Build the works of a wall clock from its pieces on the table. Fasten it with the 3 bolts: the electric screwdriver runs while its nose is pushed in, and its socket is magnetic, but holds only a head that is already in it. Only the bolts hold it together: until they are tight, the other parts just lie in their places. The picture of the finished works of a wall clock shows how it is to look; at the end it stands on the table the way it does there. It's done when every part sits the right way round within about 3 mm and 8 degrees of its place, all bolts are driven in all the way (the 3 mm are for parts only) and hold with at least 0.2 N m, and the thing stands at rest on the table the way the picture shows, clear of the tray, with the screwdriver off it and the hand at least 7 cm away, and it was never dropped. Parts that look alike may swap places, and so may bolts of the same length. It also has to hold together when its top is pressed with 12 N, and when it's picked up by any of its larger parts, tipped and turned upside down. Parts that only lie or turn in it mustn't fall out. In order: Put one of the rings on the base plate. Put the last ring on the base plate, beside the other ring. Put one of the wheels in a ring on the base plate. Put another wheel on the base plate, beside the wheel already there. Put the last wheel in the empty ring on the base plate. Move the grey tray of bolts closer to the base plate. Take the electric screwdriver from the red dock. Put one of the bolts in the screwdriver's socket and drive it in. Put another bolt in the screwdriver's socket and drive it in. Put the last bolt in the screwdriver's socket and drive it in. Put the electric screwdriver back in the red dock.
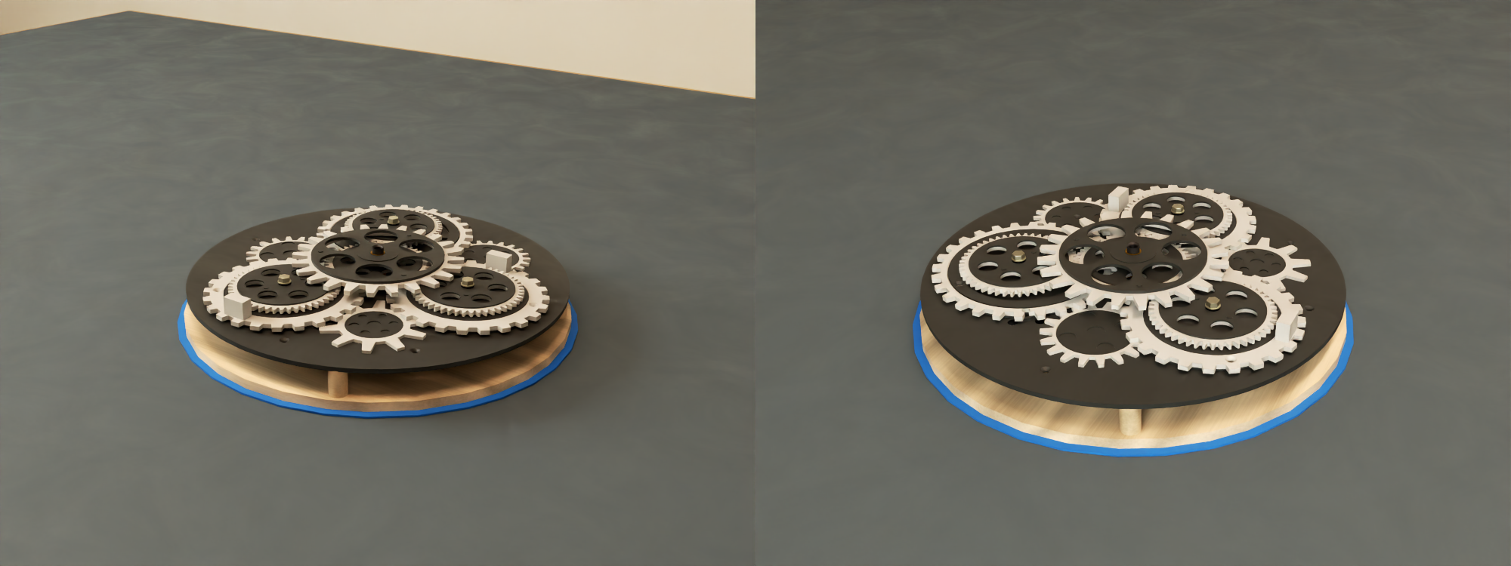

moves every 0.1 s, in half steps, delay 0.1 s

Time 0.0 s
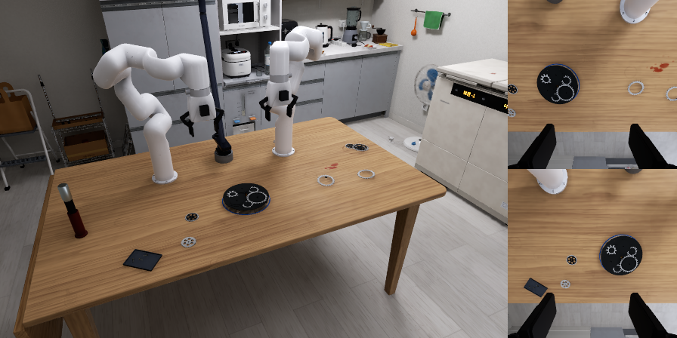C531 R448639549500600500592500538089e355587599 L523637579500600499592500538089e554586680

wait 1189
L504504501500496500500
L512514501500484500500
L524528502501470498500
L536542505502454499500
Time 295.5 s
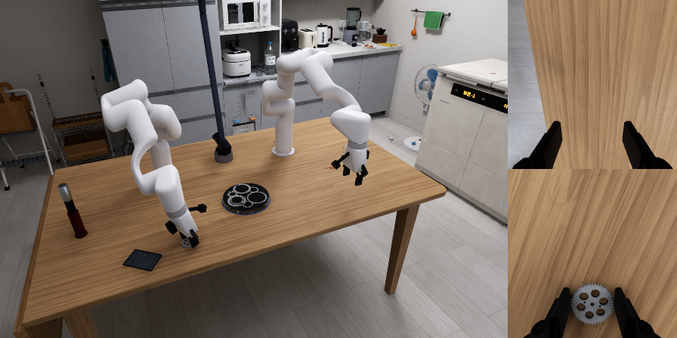C531 R434720486514598514570500429057e381600553 L601696551500600500462500592077e542592628

R510442503508514500500 L445474488490502524500
R514450510516526500500 L431470486488502528500
R515466512523538500500 L418466482485502533500
R525476517527546499500 L415466484485502535500
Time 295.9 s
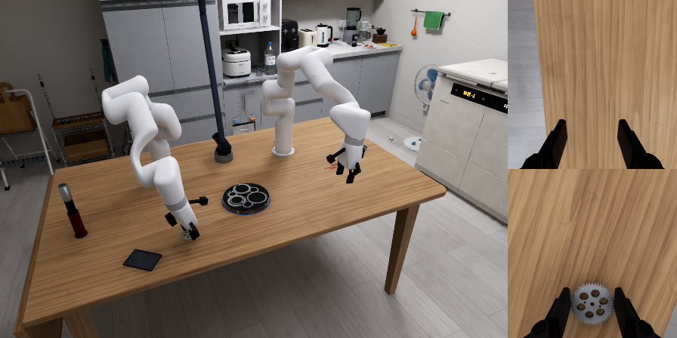C531 R436711488516597518563504422057e382597557 L589692548484599493463501593066e542590633

R528480518531552500500 L414466481484502537500
R528480518533556500500 L412466481484502537500
R530480518533556500500 L416462480484502537500
R532482519533556500500 L418462481484502537500
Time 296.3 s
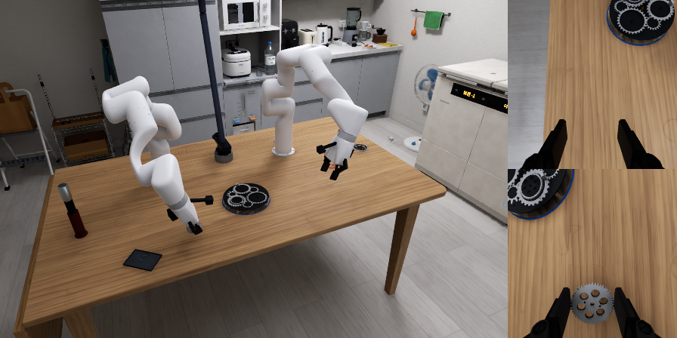C531 R441706492525592531531523408057e382598555 L571685544460590482464502593066e542587638

R532484521534554503500 L418464481484502537500
R530482520536554503500 L416462482484502537500
R530480520538552506500 L418460482484504537500
R530480520540550506500 L420460481482502537500
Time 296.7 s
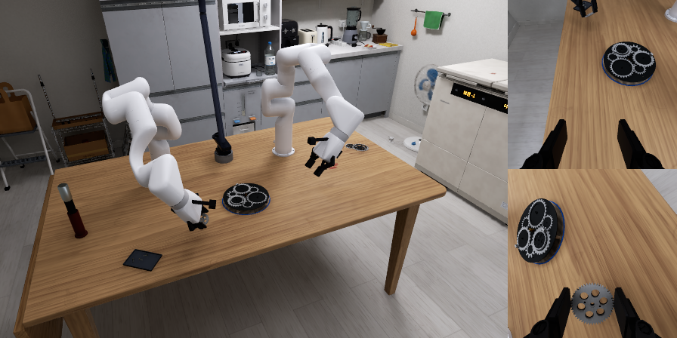C531 R448702496538584540492546411057e383599555 L554677540439575474465504594066e542587640

R530480518542548507500 L420464481485502535500
R530482520543548509500 L416464482484502537500
R530480520543544509500 L419464485484502537500
R530482520543540509500 L421464485485502535500
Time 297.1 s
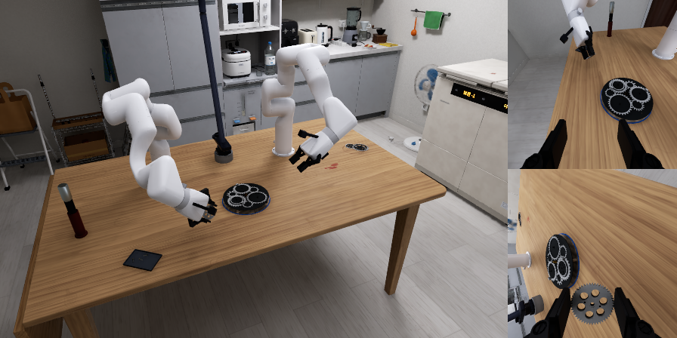C531 R455698500549573548460568438057e383600554 L536669536421553468466506594066e542586640

R526484517543538509500 L419464485485502533500
R528484518544534512500 L426472483487502527500
R528482518546536512500 L434482485490502522500
R530480518550536513500 L446492486494500515500
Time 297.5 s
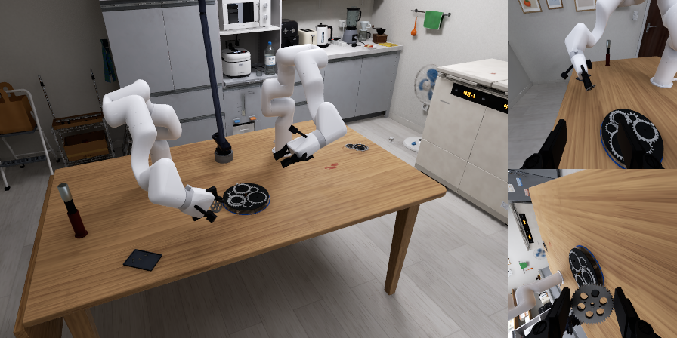C531 R461694504558561554442577475057e384601552 L520661533411530465466508594066e541587639

R529480516552534516500 L464500488496500507500
R530480518554530516500 L479504492
R530478520556528517500 L491502496e491502494
R530478520556526517500
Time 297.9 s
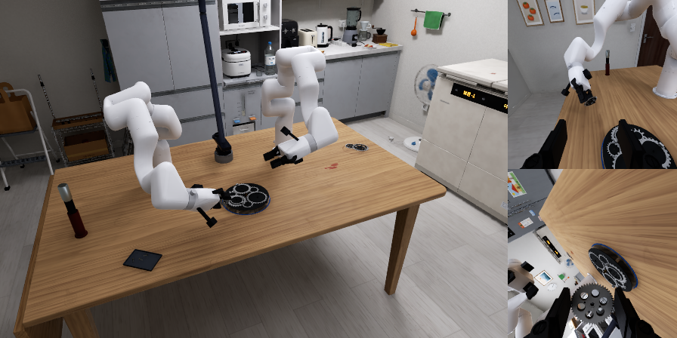C531 R467690508566547559432571520057e385603550 L511661531409523465466508594066e540588637

R530480518555524519500
R528482518555522519500
R525482517554518516500
R526482517552516516500
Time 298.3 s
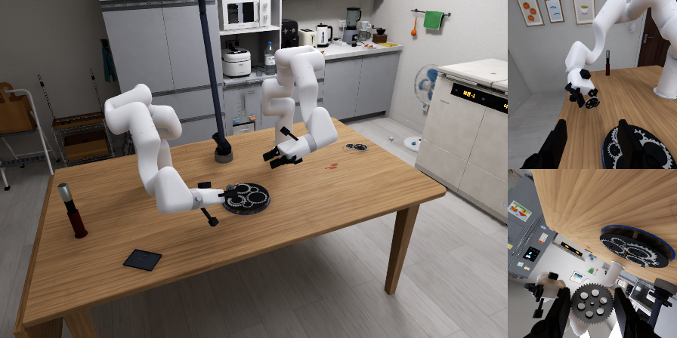C531 R474685512572531563431545557057e386604548 L511661530409523465466508594066e539588637

R528482518554514516500
R528480518555512519500
R526482519559510520500
R528480520561508520500
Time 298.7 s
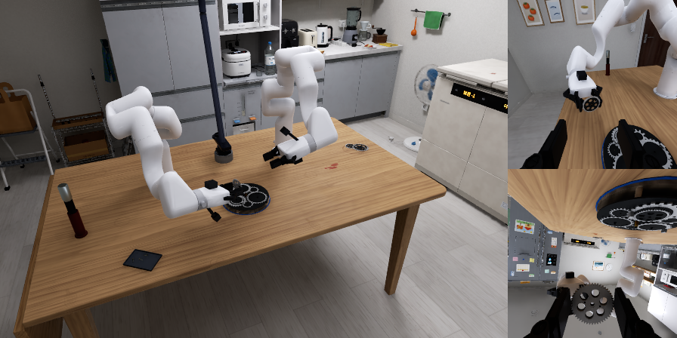C531 R479681516575516564434509575057e387607546 L511661530409523465466508594066e539588637

R528480520561504520500
R530478518559502520500
R530478520561500520500e502518486
R528478520561498520500
